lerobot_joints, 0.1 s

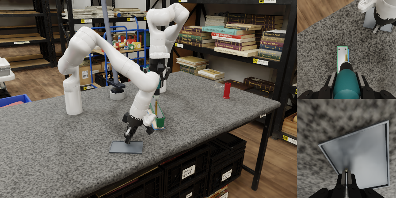R joints -7 65 -42 70 41 80 -7, 557 -257 30, -28 -18 -94, 53 -85 0, 2. L joints 24 49 -46 52 33 89 -30, 513 -60 253, 0 0 -100, -47 -88 0, 36. Camera 1412 -773 628, -75 55 -37, 59 81 1
{"right_j1.pos": -6.7, "right_j2.pos": 64.6, "right_j3.pos": -41.9, "right_j4.pos": 70.5, "right_j5.pos": 41.2, "right_j6.pos": 80.1, "right_j7.pos": -6.6, "right_grip.pos": 2, "left_j1.pos": 23.6, "left_j2.pos": 49.4, "left_j3.pos": -45.9, "left_j4.pos": 52.1, "left_j5.pos": 32.9, "left_j6.pos": 89.0, "left_j7.pos": -30.1, "left_grip.pos": 43}

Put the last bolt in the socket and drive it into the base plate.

{"right_j1.pos": -6.7, "right_j2.pos": 64.6, "right_j3.pos": -41.9, "right_j4.pos": 70.5, "right_j5.pos": 41.1, "right_j6.pos": 80.3, "right_j7.pos": -6.5, "right_grip.pos": 1, "left_j1.pos": 23.5, "left_j2.pos": 49.4, "left_j3.pos": -45.9, "left_j4.pos": 52.4, "left_j5.pos": 32.9, "left_j6.pos": 88.7, "left_j7.pos": -30.2, "left_grip.pos": 32}
